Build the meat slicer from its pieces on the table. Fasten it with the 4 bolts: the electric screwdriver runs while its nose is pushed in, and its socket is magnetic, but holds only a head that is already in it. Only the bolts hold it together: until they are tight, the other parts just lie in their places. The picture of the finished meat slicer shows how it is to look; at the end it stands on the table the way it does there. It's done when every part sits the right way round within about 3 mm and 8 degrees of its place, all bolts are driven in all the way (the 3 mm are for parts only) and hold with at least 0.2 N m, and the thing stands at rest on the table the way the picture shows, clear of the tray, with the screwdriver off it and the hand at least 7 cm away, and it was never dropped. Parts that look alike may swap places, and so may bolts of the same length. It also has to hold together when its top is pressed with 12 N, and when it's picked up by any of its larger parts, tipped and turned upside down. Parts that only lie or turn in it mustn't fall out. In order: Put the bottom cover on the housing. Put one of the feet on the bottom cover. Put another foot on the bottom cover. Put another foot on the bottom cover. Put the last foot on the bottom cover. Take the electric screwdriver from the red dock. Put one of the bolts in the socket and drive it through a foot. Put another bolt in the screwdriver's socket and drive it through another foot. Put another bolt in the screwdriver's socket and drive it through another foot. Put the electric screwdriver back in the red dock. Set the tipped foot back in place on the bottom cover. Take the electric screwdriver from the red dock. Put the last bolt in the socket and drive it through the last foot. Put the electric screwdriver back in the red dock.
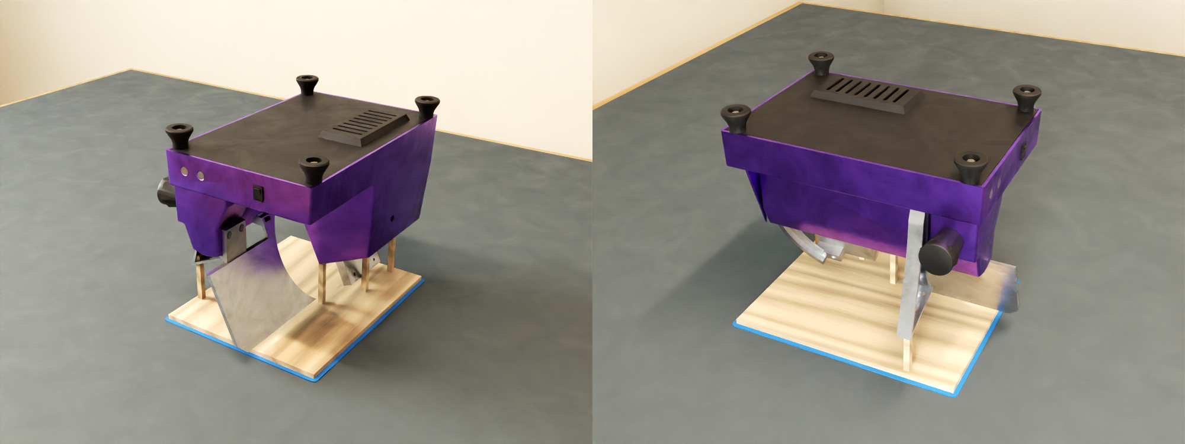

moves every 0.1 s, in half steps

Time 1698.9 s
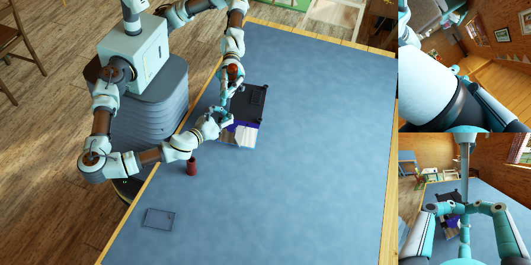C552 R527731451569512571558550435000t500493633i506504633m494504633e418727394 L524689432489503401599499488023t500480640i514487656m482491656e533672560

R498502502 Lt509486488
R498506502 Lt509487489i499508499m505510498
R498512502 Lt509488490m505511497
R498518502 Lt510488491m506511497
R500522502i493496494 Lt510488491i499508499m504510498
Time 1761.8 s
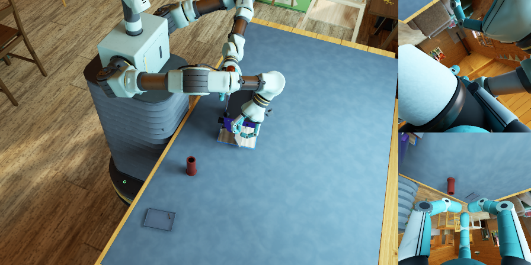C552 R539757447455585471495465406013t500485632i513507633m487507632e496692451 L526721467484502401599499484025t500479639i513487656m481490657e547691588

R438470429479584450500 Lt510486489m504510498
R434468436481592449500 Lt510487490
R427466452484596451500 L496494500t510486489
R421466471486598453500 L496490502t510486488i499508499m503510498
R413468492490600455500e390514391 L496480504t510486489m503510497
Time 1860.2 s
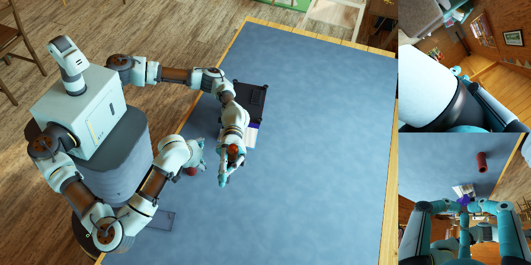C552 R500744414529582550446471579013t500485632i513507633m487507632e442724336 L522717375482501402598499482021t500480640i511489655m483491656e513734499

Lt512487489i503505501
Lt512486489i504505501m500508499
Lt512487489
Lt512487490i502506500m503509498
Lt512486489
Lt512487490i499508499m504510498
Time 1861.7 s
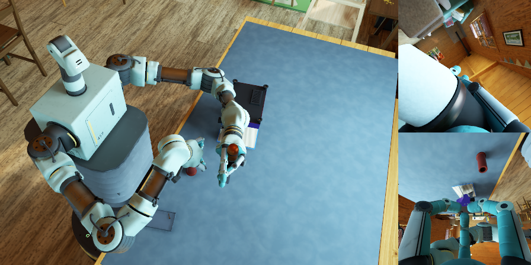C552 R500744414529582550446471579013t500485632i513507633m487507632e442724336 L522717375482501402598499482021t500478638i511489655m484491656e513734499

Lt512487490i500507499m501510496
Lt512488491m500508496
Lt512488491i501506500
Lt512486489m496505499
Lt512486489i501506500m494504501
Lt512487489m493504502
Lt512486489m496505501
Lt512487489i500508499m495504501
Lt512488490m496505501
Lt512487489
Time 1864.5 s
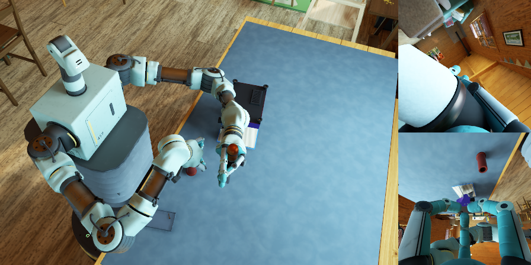C552 R500744414529582550446471579013t500485632i513507633m487507632e442724336 L522717375482501402598499482023t500478637i513488655m483491656e513734499

Lt512487490i500506500
Lt512488491i501506500
Lt512488490m502509498
Lt512487489
Lt512486489i499507499m502509498
Lt512487489
Lt512487489i499507499
Lt512487490
Lt512488491
Lt512488490
Lt512487489
Lt512486489m499507499
Lt512488490
Lt512488490
Lt512487490i499506499
Lt512488491
Lt512488490
Lt512487489
Lt512486489
Lt512488490i501506500
R496498500 L496498502500500500500t512488490
R492496495498500500500 L491500509t512487490
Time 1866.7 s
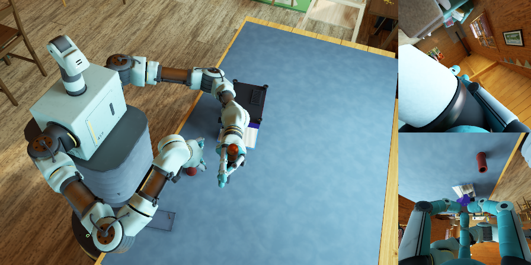C552 R500744414529582550446471579013t500485632i513507633m487507632e442724336 L522717375482501402598499482021t500479638i513487655m486492655e513734499

R484496483496500502500 L485506517t512488491
R471492462490498505500 L475514534502502500500t512487489
R455490442487498507500 L462524552t512486489
R439488425483498508500 L450534569502504500500t512487489
R430490414479498510500 L439540580t512487490m499508500
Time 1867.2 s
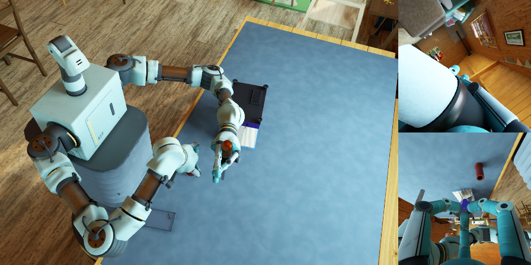C552 R494744406526586544446475580013t500485632i513507633m487507632e437720331 L517721382482500402598499482021t500479639i514487656m486492655e513737507

R425490404477496512500 L434546588502506500500t512486489
R423490398475496514500 L432548592t512487490i499508499m499508499
R425490398475496514500 L432550594502506498500t512487489m498508499
R425490400475496512500 L430550593502506498500t512486488i499508498
R425490402475496512500 L428550593502506500500t512487489i499508498m501509499
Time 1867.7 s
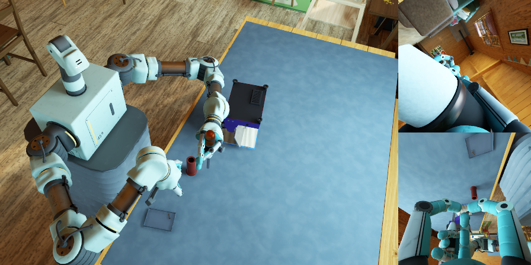C552 R481742387519593532446483582013t500485632i513507633m487507632e422712322 L505730398479501402598499479023t500479638i513487656m482491656e508743527

R425490402477496512500 L428546593502506500500t512488490i499507499m503509498
R423490400477496514500 L430546593502506500500t512488491m502509499
R421490401475496514500 L436546588t512488491i501506500m501508499
R421490401475496514500 L448548575t512488490m501508498
R423490402475496514500 L461548558502498500500t512486489m501508499
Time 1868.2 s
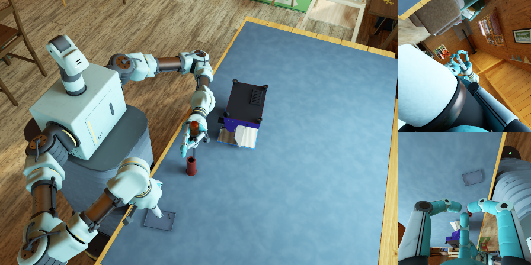C552 R464741364509599514444493583013t500485632i513507633m487507632e405705316 L491742418476501403597499476022t500480639i512488655m482491656e498750546

R429492406477498514500 L477546536502494500500t512487489m502508498
R436494415479498512500 L488542521500490500500t512487490m503509498
R450496434485498509500 L497534510t512486489i501506500m503509498
R466496455489498507500 L498524504502492500500t512487490m503509498
R480496474 Lt512487489
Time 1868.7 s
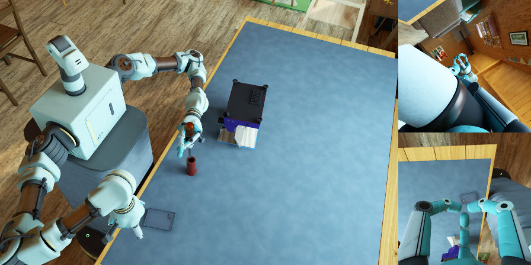C552 R452740348501600502443499582013t500485632i513507633m487507632e392701314 L488750423481500402598500481021t500480640i514487656m485492655e492754551

Lt512486489
Lt512487489
L498498502t512487490
Lt512486489
Lt512487490i499507499m501507498
Lt512487489
Lt512486488i499508498m500507499
Lt512487489i499507498
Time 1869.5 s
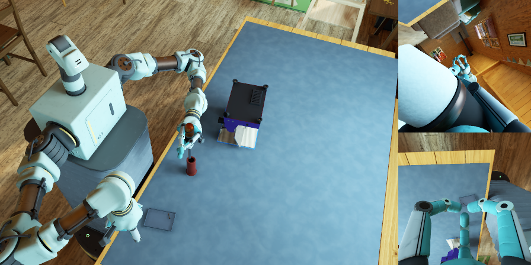C552 R451740346500600500443500582013t500485632i513507633m487507632e391701314 L488751423483501402598500483020t500478638i512488655m487494654e492754552

Lt512488490m499506500
Lt512488491i498507499
Lt512488491i499507499
Lt512488491i499507499
Lt512486489
Lt512486489
Lt512486488i501506500
Lt512486489
Lt512486489i501506500
Lt512487489i502505500
Lt512486489i503505501
Lt512487489i503505501
Lt512487490i502505500
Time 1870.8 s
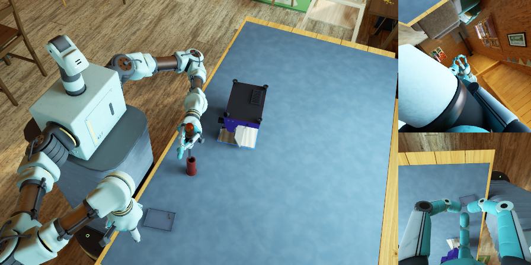C552 R451740346500600500443500582013t500485632i513507633m487507632e391701314 L488751423483501402598500483024t500479639i516486656m484492656e492754552

Lt512486489i502505500m502508498
Lt512487490i499507499
Lt512487489i498509499m501508498
Lt512486488i498509499
Lt512487489i497509498m500507499
Lt512488490m501508499
Lt512488491i496510498m500507499
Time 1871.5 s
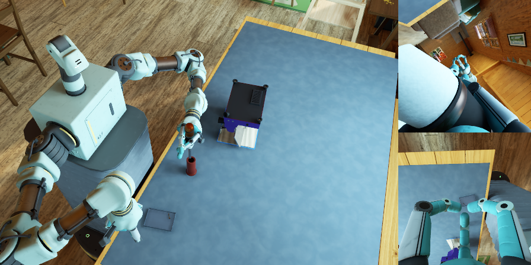C552 R451740346500600500443500582013t500485632i513507633m487507632e391701314 L488751423483501402598500483023t500478637i515486656m487493655e492754552

Lt512488491i499509498m499507499
Lt512488490i497509498m498506499
Lt512486489i499508498m499506499
Lt512487489i497509497m498506500
Lt512486489i500508498
Lt512487490
Lt512487489i501507497
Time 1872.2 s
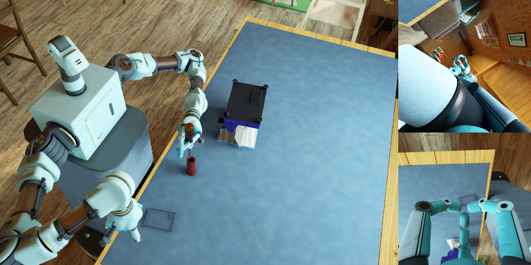C552 R451740346500600500443500582013t500485632i513507633m487507632e391701314 L488751423483501402598500483020t500479639i511489654m484492656e492754552

Lt512487490i502507498
Lt512487489i504505500
Lt512488490i507502502
Lt512487490i507502502
Lt512488490m501508499
Lt512488490i505503501
Lt512487489i504503501
Lt512488490
Lt512488491i502504501m502509498
Lt512488491i501505500
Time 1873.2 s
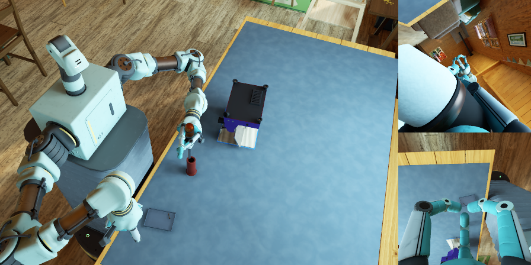C552 R451740346500600500443500582013t500485632i513507633m487507632e391701314 L488751423483501402598500483023t500479639i515487656m484492656e492754552

Lt512488490i499506500
Lt512487489i496507499
Lt512486489
Lt512487490i496507498
Lt512487489
Lt512486489i498507499
Lt512487489i499507499
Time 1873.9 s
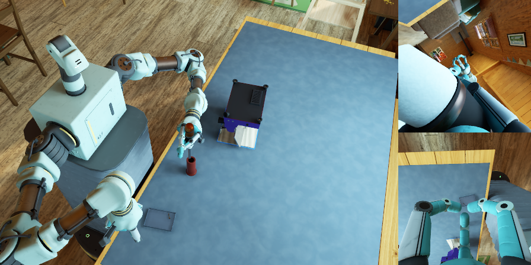C552 R451740346500600500443500582013t500485632i513507633m487507632e391701314 L488751423483501402598500483021t500478638i511488655m485492655e492754552

Lt512487490
Lt512487489i500507499m499507499
Lt512488490i500506500
Lt512487490
Lt512488490i501506500
Lt512487490
Lt512486489i501507499
Lt512488490i500507499
Lt512487489i499508499
Lt512486489
Lt512487490
Lt512487489
Lt512486489
Lt512487489m499507500
Lt512487490
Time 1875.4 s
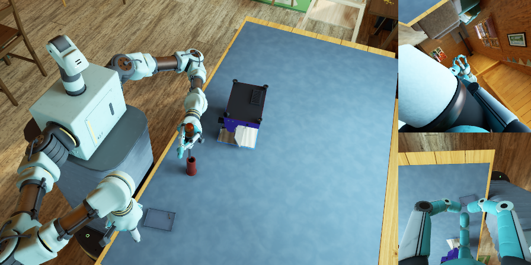C552 R451740346500600500443500582013t500485632i513507633m487507632e391701314 L488751423483501402598500483022t500479639i513487655m484492656e492754552

Lt512487489
Lt512487490m499507499
Lt512487489m501508499
Lt512487490m503509498
Lt512487489m503510498
Lt512487489i499508499m502509498
Lt512486489m502509498
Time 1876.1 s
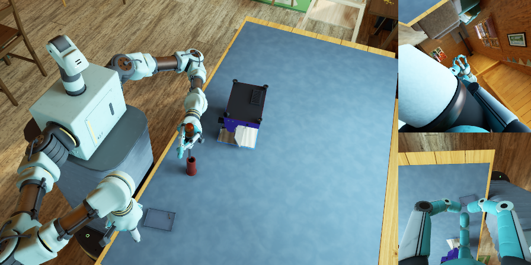C552 R451740346500600500443500582013t500485632i513507633m487507632e391701314 L488751423483501402598500483021t500480639i513487655m485492655e492754552

Lt512488491m502509498
Lt512487490
Lt512486489
Lt512486489
Lt512486488
Lt512486489
Lt512486489
Lt512487489i499509498
Lt512486489
Lt512487489i500508499
Lt512487490i500508499
Lt512487490
Lt512487489i500507499m499508499
Lt512486489i502506500
Lt512487489
Lt512488490i503505500
Lt512487490i501506500
Lt512488490
Lt512487490m499507500
Lt512486489i500506499
Lt512488490m499507499
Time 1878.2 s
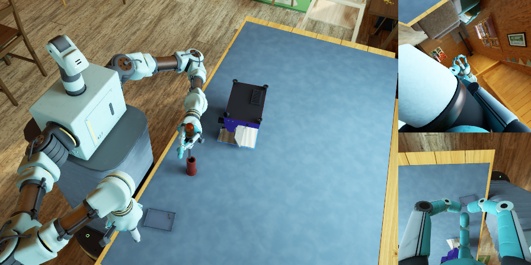C552 R451740346500600500443500582013t500485632i513507633m487507632e391701314 L488751423483501402598500483023t500480639i513488655m482491656e492754552

Lt512487489m499507499
Lt512486489i500506500m502509498
Lt512487489i499506499m503510498
Lt512487489i500506500
Lt512487490i499506499m503510498
Lt512488491m502509498
Lt512488490m503510497
Lt512486489m502509498
Lt512486489m503510497
Lt512487490m501509497
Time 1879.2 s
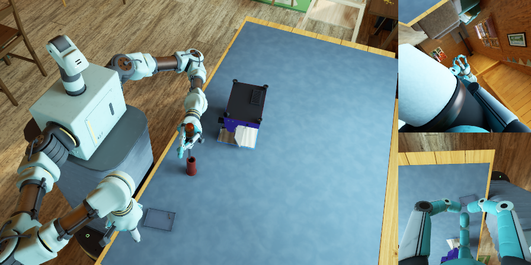C552 R451740346500600500443500582013t500485632i513507633m487507632e391701314 L488751423483501402598500483022t500480639i512488655m483491656e492754552

Lt512487489m503510496
Lt512486488i500506500m501509497
Lt512487489m501508496
Lt512488490m500507497
Lt512488491i500506499m498506498
Lt512488491i498507499m495504500
Lt512488491m494503502
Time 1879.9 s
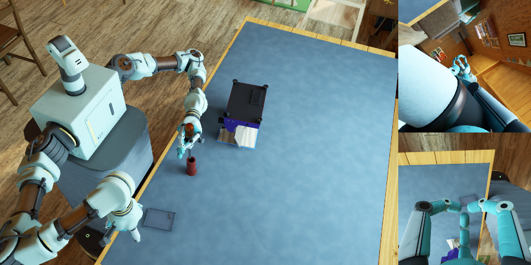C552 R451740346500600500443500582013t500485632i513507633m487507632e391701314 L488751423483501402598500483018t500479639i514486656m489495651e492754552

Lt512487489i499507499m494503502
Lt512487489i500507499m497505501
Lt512486489i500508499m497505501
Lt512487490i499508499
Lt512488490
Lt512487489m500506500
Lt512486489i500508499
Lt512487490m500506500
Lt512487490m499506500
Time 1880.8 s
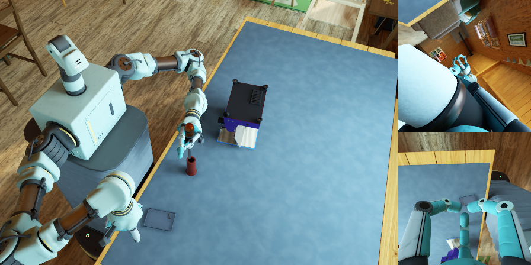C552 R451740346500600500443500582013t500485632i513507633m487507632e391701314 L488751423483501402598500483022t500480640i512488655m482490656e492754552

Lt512487489
Lt512486488i501507500m499506499
Lt512487489
Lt512488490m502509498
Lt512488491i500507499m504510498
L500500504t512488491i500507499
L501506506t512488490i500507499
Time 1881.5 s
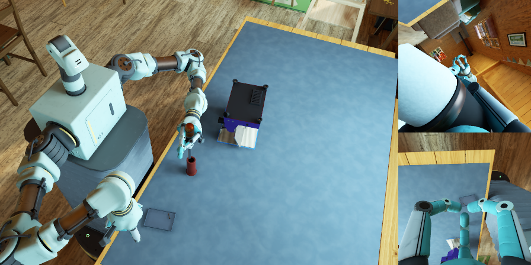C552 R451740346500600500443500582013t500485632i513507633m487507632e391701314 L488752423483501402598500483024t500480639i514488656m482489657e492754552

L503516508t512486489i499507499m503510497
L503526512t512487489m504510497
L503534510t512487490i499507499m502509497
L503538508t512486489m503510496
L501540506t512487490i499507499m501509497
